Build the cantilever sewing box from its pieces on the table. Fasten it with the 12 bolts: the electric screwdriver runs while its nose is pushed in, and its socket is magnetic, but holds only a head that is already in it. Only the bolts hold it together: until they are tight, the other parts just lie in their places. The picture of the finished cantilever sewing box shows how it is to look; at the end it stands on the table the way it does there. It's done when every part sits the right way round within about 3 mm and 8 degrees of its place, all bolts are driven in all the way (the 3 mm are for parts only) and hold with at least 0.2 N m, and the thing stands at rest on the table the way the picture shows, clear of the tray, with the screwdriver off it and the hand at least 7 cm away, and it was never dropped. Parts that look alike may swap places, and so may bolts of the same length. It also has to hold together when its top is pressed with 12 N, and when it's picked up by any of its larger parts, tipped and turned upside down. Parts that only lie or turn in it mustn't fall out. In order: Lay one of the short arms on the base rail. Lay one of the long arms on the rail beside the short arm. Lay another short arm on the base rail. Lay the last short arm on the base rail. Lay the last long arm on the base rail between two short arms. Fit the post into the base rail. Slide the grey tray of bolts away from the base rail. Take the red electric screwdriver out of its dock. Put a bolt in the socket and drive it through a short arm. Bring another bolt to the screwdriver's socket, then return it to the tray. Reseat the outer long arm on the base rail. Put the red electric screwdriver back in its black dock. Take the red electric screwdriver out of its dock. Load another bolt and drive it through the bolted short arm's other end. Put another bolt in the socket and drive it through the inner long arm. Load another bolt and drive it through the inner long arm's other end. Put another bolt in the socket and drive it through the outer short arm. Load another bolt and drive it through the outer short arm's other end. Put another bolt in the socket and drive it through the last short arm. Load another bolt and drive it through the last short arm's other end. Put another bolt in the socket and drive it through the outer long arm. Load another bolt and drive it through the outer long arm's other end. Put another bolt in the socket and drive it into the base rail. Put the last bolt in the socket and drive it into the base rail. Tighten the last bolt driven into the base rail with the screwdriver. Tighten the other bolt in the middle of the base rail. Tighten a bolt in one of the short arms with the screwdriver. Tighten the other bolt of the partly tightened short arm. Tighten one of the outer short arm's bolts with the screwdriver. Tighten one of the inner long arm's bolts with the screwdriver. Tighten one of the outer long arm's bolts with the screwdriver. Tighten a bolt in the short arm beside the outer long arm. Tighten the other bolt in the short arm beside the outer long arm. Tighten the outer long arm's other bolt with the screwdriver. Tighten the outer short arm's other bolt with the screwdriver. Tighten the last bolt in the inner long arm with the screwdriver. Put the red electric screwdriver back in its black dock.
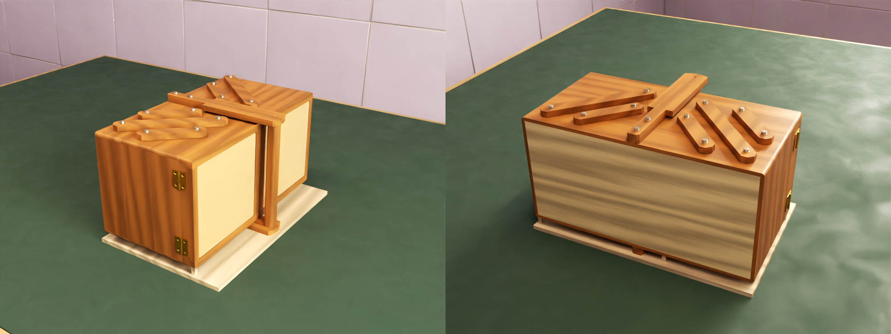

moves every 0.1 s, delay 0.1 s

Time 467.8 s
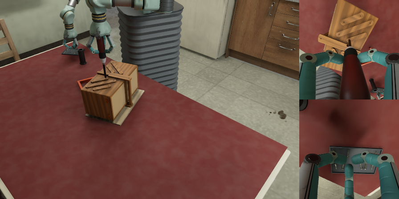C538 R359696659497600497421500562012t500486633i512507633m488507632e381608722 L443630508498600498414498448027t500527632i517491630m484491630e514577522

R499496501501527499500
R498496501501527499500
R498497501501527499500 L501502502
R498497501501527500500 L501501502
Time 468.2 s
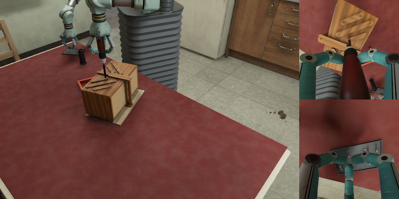C538 R358696660497600498441500581012t500486633i512507633m488507632e381608722 L443630508498600498414498448027t500527632i517491630m484491630e514577522

R498497501501526500500 L501500502
R498496502502526500500 L501499502
R498496502502526500500 L501498502
R498496502502527500500 L501498501
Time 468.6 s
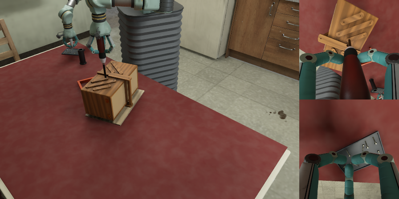C538 R357695660497600501465499594012t500486633i512507633m488507632e381609721 L443630508498600498414498448027t500527632i517491630m484491630e514577522

R498496501501527500500 L501498501
R498497501501527500500 Lm510510492
R498497501501527500500
R498497502501527500500
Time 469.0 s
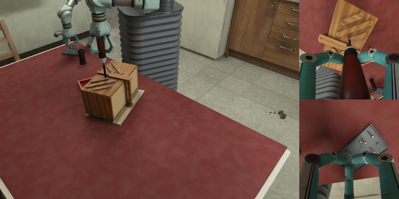C538 R357694660498600503493497600012t500486633i512507633m488507632e381609720 L443629508499600498414498448027t500527632i517491630m484491630e514576522

R498496502501527500500
R498496502501527501500
R498496501501526501500
R498497502502526501500
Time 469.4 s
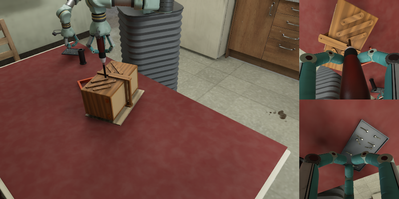C538 R356694660499600504521496598012t500486633i512507633m488507632e381610719 L443629508499600498414498448027t500527632i517491630m484492630e514576522

R498497501502526501500
R498497501502527501500
R498496501501527501500
R498496501501527501500 Li483514486
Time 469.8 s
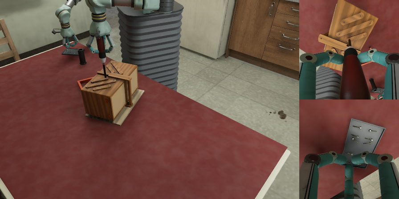C538 R355693660499600506546495588012t500486633i512507633m488507632e381611718 L443629508499600498414498448027t500527632i517491630m484492630e514576522

R498496502501527501500
R498497502502527501500
R498497502502526501500
R499497502502526501500
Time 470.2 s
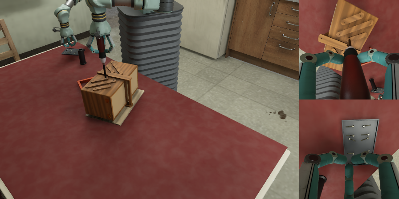C538 R354692661500600508569494572012t500486633i512507633m488507632e381611718 L443629508499600498414498448027t500527632i517491630m483492631e514576522

R499496502502526501500
R499496502502527502500 L500499502
R499496502502527502500
R499497501501525502500
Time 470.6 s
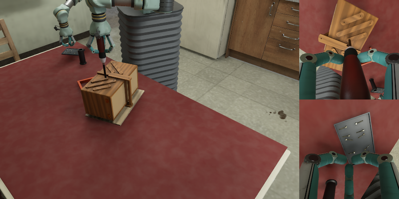C538 R354691661502600510586494551012t500486633i512507633m488507632e381612717 L443629508499600498414498448027t500527632i517491630m483492631e514576522

R499498502501521501500 Lt500483488
R500499501501515501500
R500499501 Li484515486
hold
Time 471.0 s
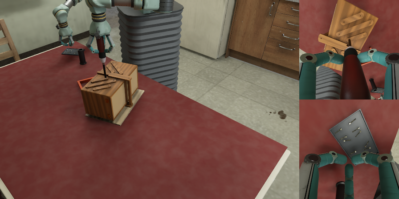C538 R353691661502599510595495531012t500486633i512507633m488507632e382613716 L443629508499600498414498448027t500527632i517491630m483492631e514576522

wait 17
Li485515486
Lm510509493
hold
hold
hold
hold
hold
hold
hold
hold
hold
hold
Li485516487
hold
hold
hold
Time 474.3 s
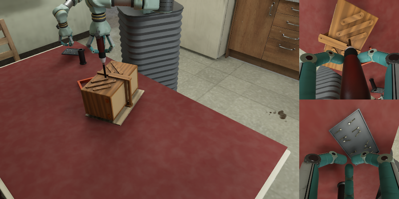C538 R353691661502599511595495529012t500486633i512507633m488507632e382613716 L443629508499600498414498448027t500527632i517491630m483492631e513576522

hold
hold
hold
hold
hold
hold
hold
hold
hold
hold
hold
hold
hold
hold
Lm509508493
hold
Lt500482488
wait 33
Lt500482487
hold
hold
Lt500483488m508509494
hold
hold
Lt500482487i486516487
hold
L500501502
L500502502t500483488
L501503502
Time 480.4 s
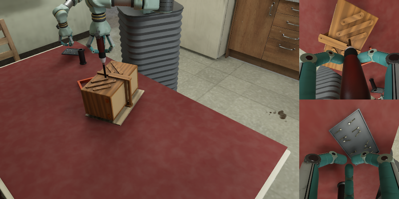C538 R353691661502599511595495529012t500486633i512507633m488507632e382613716 L443629508499600498414498448027t500527631i517491630m483492631e513576522

hold
L501502501
L501502501
hold
